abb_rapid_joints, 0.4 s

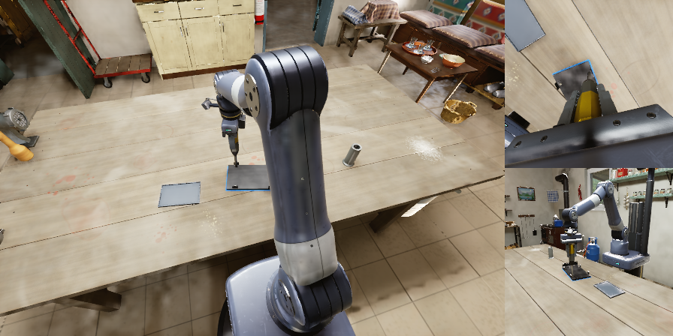R joints -7 39 73 1 68 115, 562 62 152, 0 1 -100, 95 -32 0, 31. Torso joints 430. Base. Camera 13 134 689, 60 -16 -78, -25 -97 0
MoveAbsJ [-6.7,38.6,73.3,0.7,67.6,115.1], vmax, fine, tool0;
g_MoveTo 31.0;
Set_torso [430.0];
Set_base [0.0,0.0,0.0];

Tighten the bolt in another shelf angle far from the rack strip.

MoveAbsJ [-6.8,38.5,73.6,0.4,67.2,115.7], vmax, fine, tool0;
g_MoveTo 0.4;
Set_base [0.0,-0.1,0.0];
